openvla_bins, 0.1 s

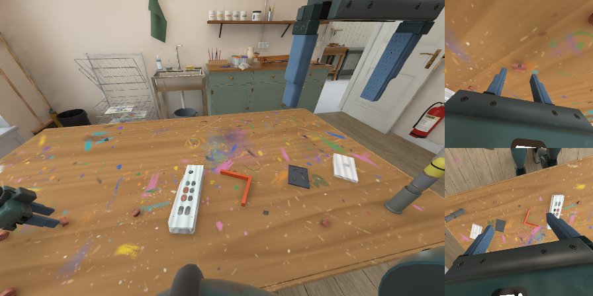R 146 -72 204, 0 80 60, -98 11 -14, 110. L -506 203 459, 20 60 77, -79 -37 49, 50. Base. Camera 1248, 0 -80 -60

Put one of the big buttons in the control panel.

128 128 128 128 128 128 255 127 132 131 132 129 125 115 128 128 128
